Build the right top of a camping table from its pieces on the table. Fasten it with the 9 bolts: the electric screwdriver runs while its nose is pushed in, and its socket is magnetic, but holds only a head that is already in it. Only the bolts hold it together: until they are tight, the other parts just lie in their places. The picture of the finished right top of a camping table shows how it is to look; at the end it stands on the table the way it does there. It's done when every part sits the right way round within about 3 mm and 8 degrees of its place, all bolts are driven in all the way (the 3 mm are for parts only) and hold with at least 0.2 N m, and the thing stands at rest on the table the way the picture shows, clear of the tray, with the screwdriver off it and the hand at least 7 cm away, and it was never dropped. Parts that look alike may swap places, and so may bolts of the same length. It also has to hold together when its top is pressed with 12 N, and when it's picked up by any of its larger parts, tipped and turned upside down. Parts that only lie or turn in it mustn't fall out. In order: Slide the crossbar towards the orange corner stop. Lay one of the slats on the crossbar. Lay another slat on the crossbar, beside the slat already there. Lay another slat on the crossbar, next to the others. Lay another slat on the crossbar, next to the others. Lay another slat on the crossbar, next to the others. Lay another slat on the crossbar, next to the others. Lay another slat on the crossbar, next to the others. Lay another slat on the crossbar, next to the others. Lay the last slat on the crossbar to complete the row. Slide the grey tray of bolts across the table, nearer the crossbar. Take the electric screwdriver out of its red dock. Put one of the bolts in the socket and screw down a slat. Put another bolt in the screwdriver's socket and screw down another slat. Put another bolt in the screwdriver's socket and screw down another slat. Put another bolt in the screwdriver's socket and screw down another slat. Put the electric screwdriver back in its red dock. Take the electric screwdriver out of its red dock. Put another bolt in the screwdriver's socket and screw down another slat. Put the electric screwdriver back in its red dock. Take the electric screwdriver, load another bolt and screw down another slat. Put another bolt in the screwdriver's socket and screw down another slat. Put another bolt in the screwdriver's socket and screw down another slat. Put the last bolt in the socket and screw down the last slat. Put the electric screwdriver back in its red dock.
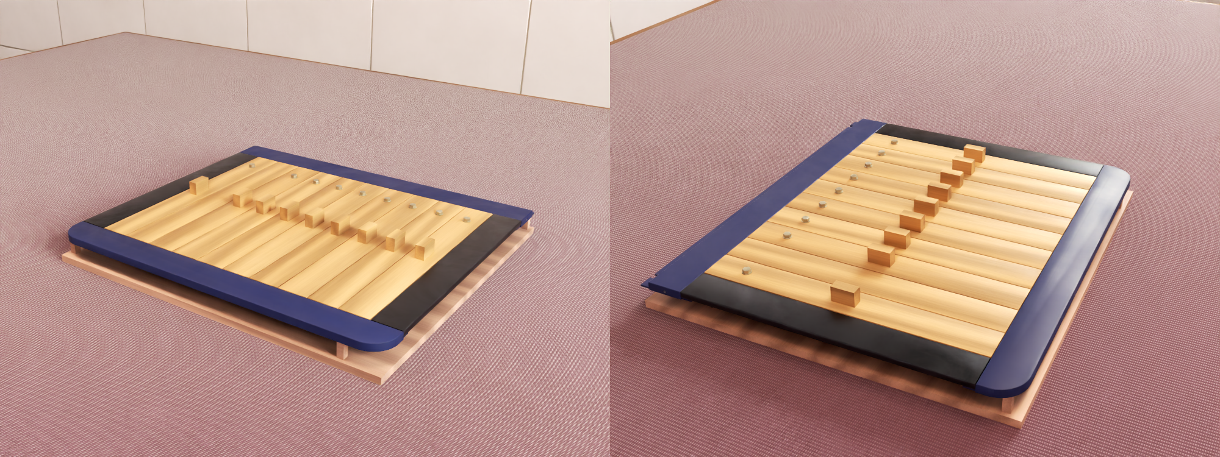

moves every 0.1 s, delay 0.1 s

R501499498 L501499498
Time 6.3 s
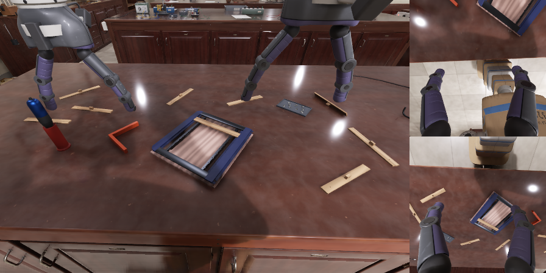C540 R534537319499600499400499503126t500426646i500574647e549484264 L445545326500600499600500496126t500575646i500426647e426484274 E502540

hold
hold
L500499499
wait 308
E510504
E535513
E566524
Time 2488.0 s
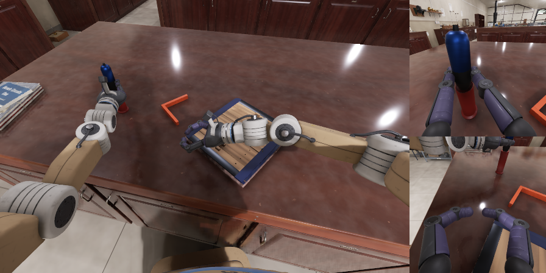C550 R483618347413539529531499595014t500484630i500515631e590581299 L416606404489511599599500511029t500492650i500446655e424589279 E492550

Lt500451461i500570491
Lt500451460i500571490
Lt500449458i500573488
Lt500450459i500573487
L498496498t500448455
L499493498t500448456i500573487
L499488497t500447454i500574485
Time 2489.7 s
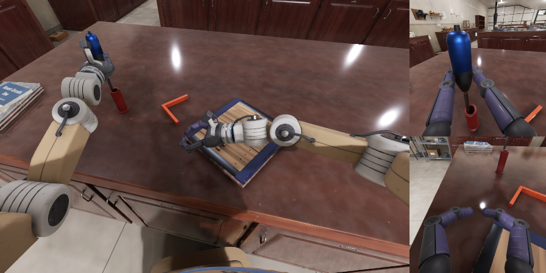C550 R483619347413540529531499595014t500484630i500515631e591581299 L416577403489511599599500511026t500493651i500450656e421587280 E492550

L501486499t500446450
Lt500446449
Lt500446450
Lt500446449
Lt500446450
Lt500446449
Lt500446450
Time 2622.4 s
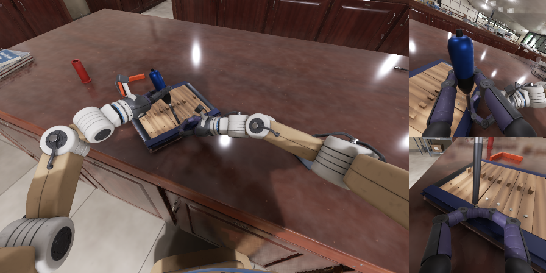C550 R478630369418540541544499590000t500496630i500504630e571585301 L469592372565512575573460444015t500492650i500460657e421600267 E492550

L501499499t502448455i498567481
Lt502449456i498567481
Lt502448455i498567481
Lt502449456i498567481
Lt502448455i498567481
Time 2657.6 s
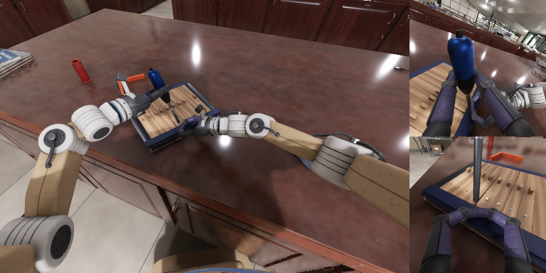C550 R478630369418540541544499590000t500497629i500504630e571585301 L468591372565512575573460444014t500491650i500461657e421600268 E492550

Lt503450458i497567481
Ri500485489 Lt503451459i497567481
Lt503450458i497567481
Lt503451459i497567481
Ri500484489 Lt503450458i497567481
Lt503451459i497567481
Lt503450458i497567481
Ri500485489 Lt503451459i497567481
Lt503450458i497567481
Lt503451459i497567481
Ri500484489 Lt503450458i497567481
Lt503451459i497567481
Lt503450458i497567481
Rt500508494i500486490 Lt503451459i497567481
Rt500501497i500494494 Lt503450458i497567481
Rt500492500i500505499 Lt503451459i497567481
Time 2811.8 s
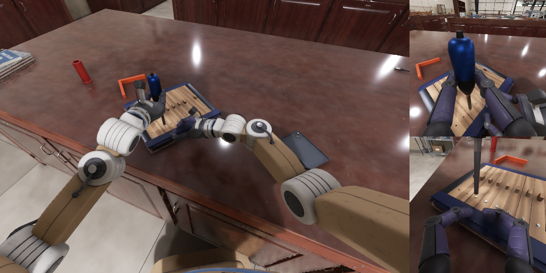C550 R473628366418539541544499590014t500484630i500515630e555597288 L466593370524523594597494476013t500491650i500461657e419604262 E492550

R501495498 L500495499t506450457i494565482
R503492498 L500492498t506451458i494565482
R506488498500500499500 L500488498t506450457i494565482
R512485500500500497500t500501500i500499500 L501484499500501500500t506451458i494565482
R518484504500501495500 L503480499500503500500t506450457i494565482
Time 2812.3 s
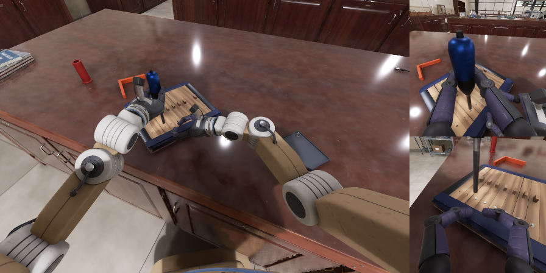C550 R475625365418540541544499590014t500484630i500515630e555598288 L466590369525523594597494476013t500491650i500461657e419603262 E492550

R526485510500501491500 L505476499500506500500t506451458i494565482e496492511
R532489515500502487500 L507473499500509501500t506450457i494565482
R536493519500502484500 L509475498500511501500t506451458i494565482
R539495521499502482500 L511476498500512500500t506450457i494565482
R542497521498502481500 L510479498500512500500t506451458i494565482
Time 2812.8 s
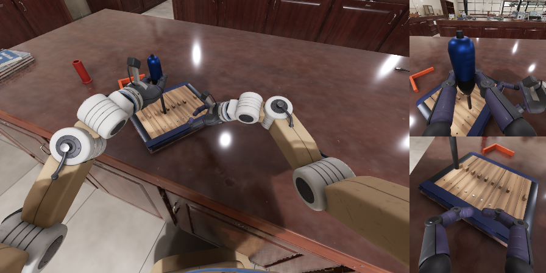C550 R490620373430556544546489588012t500485630i500514630e561594293 L470579369537523590593495463013t500491650i500461657e418599267 E492550

R545497521497502481500 L508482498499511501500t506450457i494565482
R547497518497502481500 L506487498499508501500t506451458i494565482
R547497514496501481500 L504491499500505500500t506450457i494565482
R548498510494501481500 L502493499500503500500t506451458i494565482
R548498507493500482500 Lt506450457i494565482
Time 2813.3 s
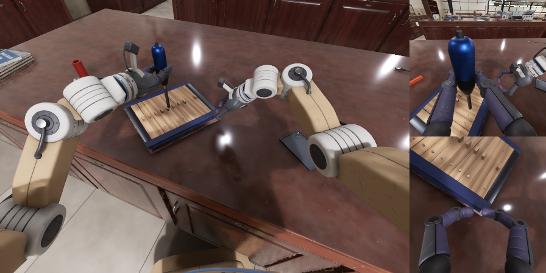C550 R515620383454579541543479588012t500485630i500514630e567580304 L473572369549523584587494450013t500491650i500461657e417594273 E492550

R547498504492499483500 Lt506451458i494565482
R545497501492499484500 Lt506450457i494565482
R544497497491498485500 Lt506451458i494565482
R546498493489497485500 Lt506450457i494565482
R546498488487497485500e497460508 Lt506451458i494565482
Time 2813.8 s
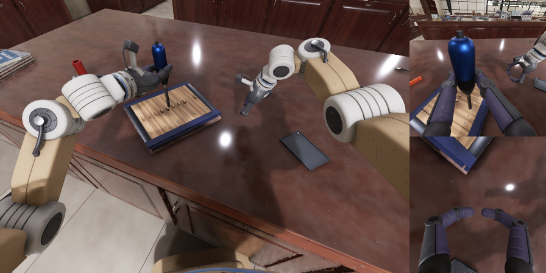C550 R540620384478594527535482592012t500485630i500514630e570562312 L473572369550524583586494450013t500491650i500461657e417593274 E492550

R544498484487496486500e500475504 Lt506450457i494565482
R538499482487495488500e503489502 Lt506451458i494565482
R531500483488496490500e503498501 Lt506450457i494565482
R521499486491497493500 Lt506451458i494565482
R514498489494498496500e501503499 Lt506450457i494565482
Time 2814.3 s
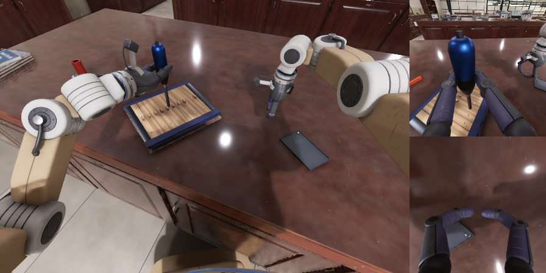C550 R560620377496600505525497597012t500485630i500514630e572550314 L473572369550524583586494450013t500491650i500461657e417593274 E492550

R508498492497499497500 Lt506451458i494565482
Lt506450457i494565482
R500499496 Lt506451458i494565482
R500498497500500500500 Lt506450457i494565482
R500498497 Lt506451458i494565482
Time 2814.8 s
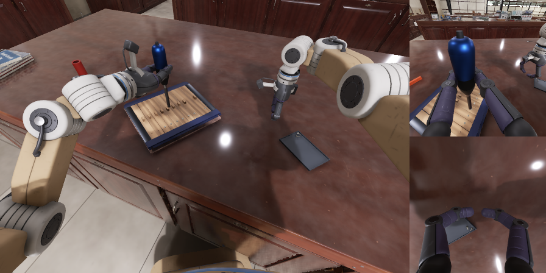C550 R563621376499600500524500597012t500485630i500514630e573551314 L473572369550524583586494450013t500491650i500461657e417594274 E492550

Lt506450457i494565482
Lt506451458i494565482
Lt506450457i494565482
Lt506451458i494565482 B500500499
Lt506450457i494565482 B497495490
Lt506451458i494565482 B491486475
L503497497t506450457i494565482 B486480464
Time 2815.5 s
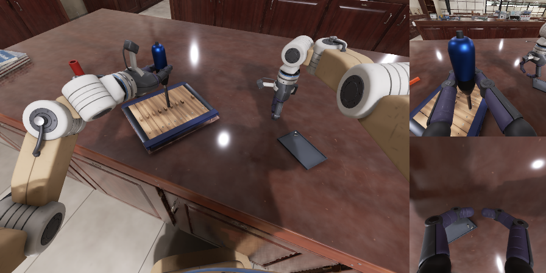C550 R564621375499600500524500597012t500485630i500514630e574551314 L474573369550523583586494450013t500491650i500461657e419593273 E492550

Lt506451458i494565482 B486480464
Lt506450457i494565482 B491486475
Lt506451458i494565482
Lt506450457i494565482
Lt506451458i494565482
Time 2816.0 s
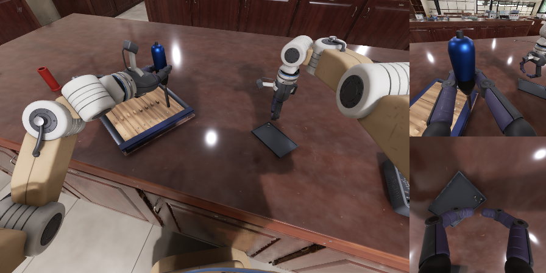C550 R562621376499600500524500597012t500485630i500514630e572551314 L473573369550524583586494450013t500491650i500461657e417594274 E492550

Lt506450457i494565482
Lt506451458i494565482
Lt506450457i494565482
Lt506451458i494565482
Lt506450457i494565482
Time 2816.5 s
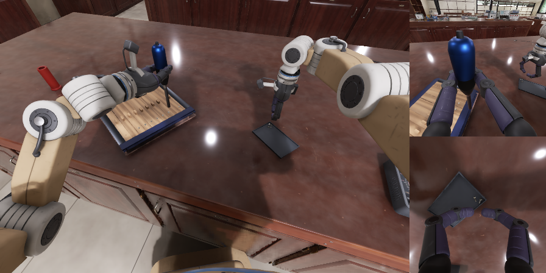C550 R563621376499600500524500597012t500485630i500514630e573551314 L473572369550524583586494450013t500491650i500461657e417594274 E492550

Lt506451458i494565482
Lt506450457i494565482
Lt506451458i494565481
Lt506450457i494565481
Lt506451458i494565482
R500499496 Lt506450457i494564482
R500501496 Lt506451458i494564482
R500504496e499511498 Lt506450457i494564482
R501507496 Lt506451458i494564482
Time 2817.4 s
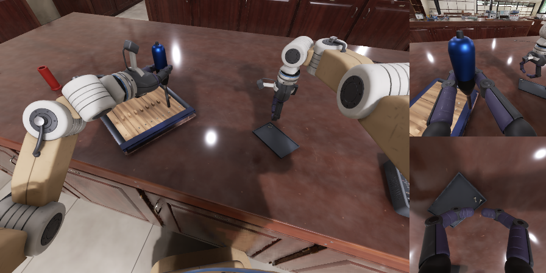C550 R563621376499600500524500597012t500485630i500514630e573551314 L473572369550524583586494450013t500491650i500462657e417594274 E492550

R501511496501500500500 Lt506450457i494564482
R501515497 Lt506451458i494564482
R501516497 Lt506450457i494564483
R500514496501500499500 Lt506451458i494563483
R500511496 Lt506450457i494564483
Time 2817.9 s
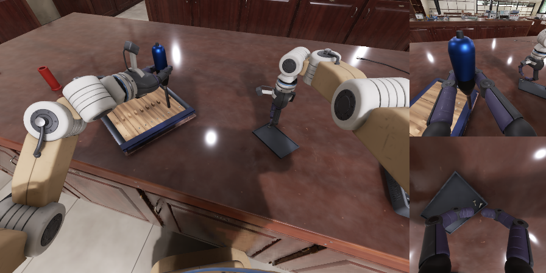C550 R564630375499600500524500597012t500485630i500514630e572559313 L473573369550524583586494450014t500491650i500461657e417594274 E492550

R500506497 Lt506451458i494565483
R500502497 Lt506451458i494565483
Lt506451458i494565482
Lt506451458i494565482
R499498496 Lt506451458i494566482
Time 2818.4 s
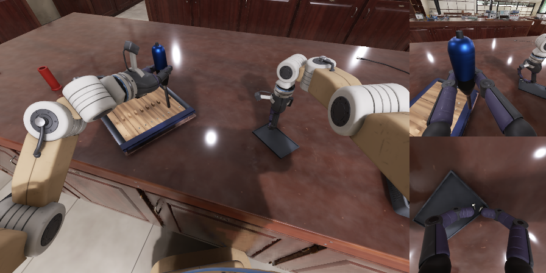C550 R564633376499600501524499597012t500485630i500514630e572560313 L473573369550524583586494450014t500491650i500461657e417594274 E492550

Lt506451458i494565482
Lt506451458i494565482
Lt506450457i494565482
Lt506451458i494565482
Lt506450457i494565482
Lt506451458i494565482
Lt506450457i494565482
Lt506451458i494565482
Lt506450457i494565482
Lt506451458i494565482
Lt506450457i494565482
Lt506451458i494565482
Lt506450457i494565482
Lt506451458i494565482
Lt506450457i494565482
Lt506451458i494565482
Lt506450457i494565482
Lt506451458i494565482
Lt506450457i494565482
R499499495500495500500 Lt506451458i494565482
R498501494500488501500 Lt506450457i494565482
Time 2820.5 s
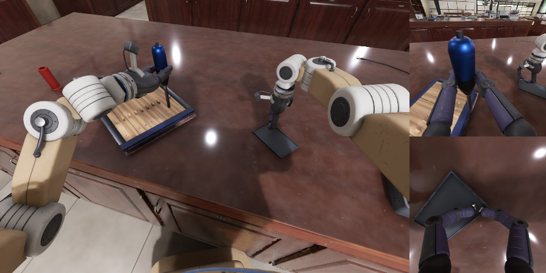C550 R564633375499600501524499597012t500485630i500514630e572560313 L473573369550524583586494450013t500491650i500461657e417594274 E492550

R497503493500483501500 Lt506451458i494565482
R496504492500482500500 Lt506450457i494565482
R497503493500488500500 Lt506451458i494565482
R499502495t500505500i500495500 Lt506450457i494565482
Lt506451458i494565482
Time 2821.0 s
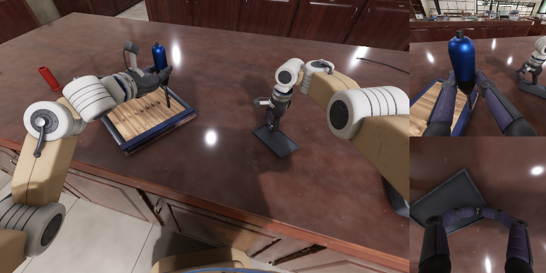C550 R562636374498600501499499600012t500486630i500514630e572562312 L473573369550524583586494450013t500491650i500461657e417594274 E492550

R500498497500500500500t500504500i500495500 Lt506450457i494565482
R499497497t500504500i500495500 Lt506451458i494565482
Ri500495500 Lt506450457i494565482
Rt500499499i500499499 Lt506451458i494565482
Rt500501498i500496497 Lt506450457i494565482
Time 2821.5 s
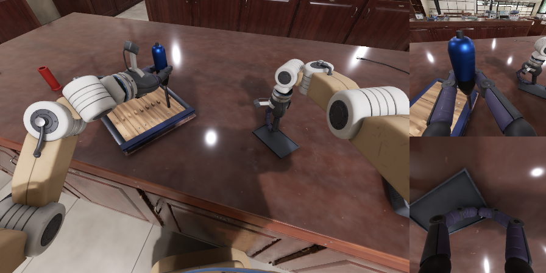C550 R562636374498600500499500600001t500491631i500509632e572562312 L473573369550524583586494450013t500491650i500461657e417594274 E492550

Lt506451458i494565482
Rt500503499 Lt506450457i494565482
Lt506451458i494565482
Lt506450457i494565482
Lt506451458i494565482
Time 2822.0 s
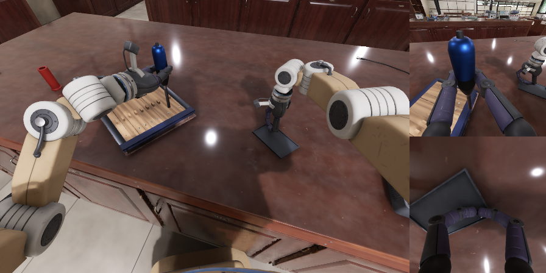C550 R562636374498600500499500600001t500490631i500508631e572562312 L473573369550524583586494450013t500491650i500461657e417594274 E492550

Lt506450457i494565482
Lt506451458i494565482
R499498496 Lt506450457i494565482
R498498494 Lt506451458i494565482
R497498492 Lt506450457i494565482
R496498490 Lt506451458i494565482
R494498489 Lt506450457i494565482
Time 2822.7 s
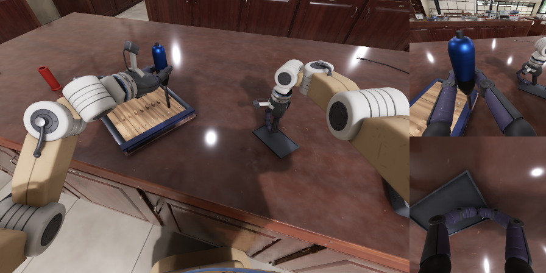C550 R562636373499600501499499600001t500490631i500508631e572563312 L473573369550524583586494450013t500491650i500461657e417594274 E492550

R493497488 Lt506451458i494565482
R493498487 Lt506450457i494565482
R494498487 Lt506451458i494565482
R494498488500500500500 Lt506450457i494565482
R494498489 Lt506451458i494565482
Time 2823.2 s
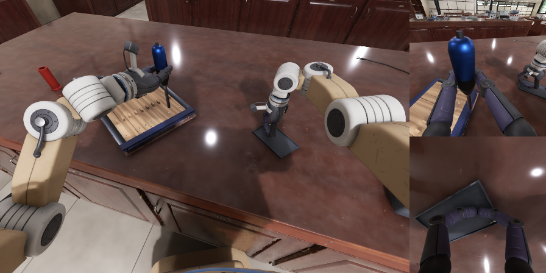C550 R559636368499600501499499600001t500490631i500508631e572566311 L473573369550524583586494450013t500491650i500461657e417594274 E492550

R494498490 Lt506450457i494565482
R496497492 Lt506451458i494565482
R497498494t500501499i500498499 Lt506450457i494564482
Rt500501500i500499500 Lt506451458i494564482
Rt500498500i500502500 Lt506450457i494564482
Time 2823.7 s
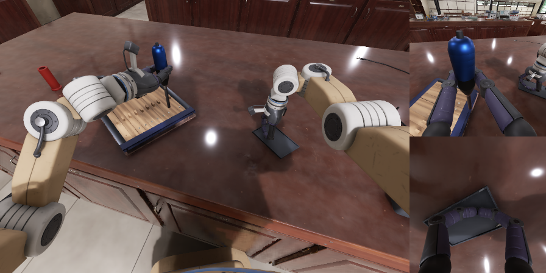C550 R556636365499600501499499600001t500490631i500508631e572568310 L473573369550524583586494450013t500491650i500461657e417594274 E492550

R500497497t500496500i500504500 Lt506451458i494564482
Rt500494500i500507500 Lt506450457i494564482
Lt506451458i494564482
Lt506450457i494564483
Lt506451458i494564483
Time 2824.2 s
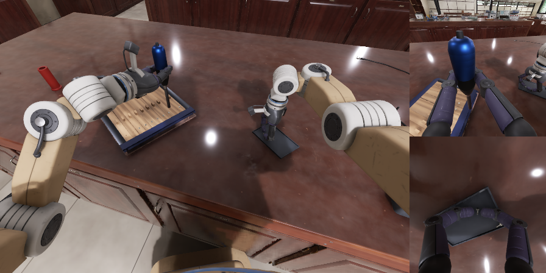C550 R556636365499600501499499600012t500485631i500514631e572568310 L473573369550524583586494450013t500491650i500462657e417594274 E492550

Lt506450457i494564483
Lt506451458i494565483
Lt506451458i494565482
R500495497 Lt506451458i494565482
R501493497 Lt506451458i494565482
R503492498 Lt506451458i494565482
R503493498 Lt506451458i494565482
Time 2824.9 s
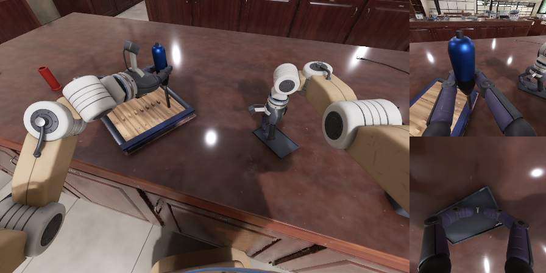C550 R557635365499600501499499600015t500484631i500515631e572567311 L473573369550524583586494450013t500491650i500461657e417594274 E492550

R502495497 Lt506451458i494565482
Lt506450458i494565482
Lt506451458i494564482
Lt506450457i494564482
Lt506451458i494564482
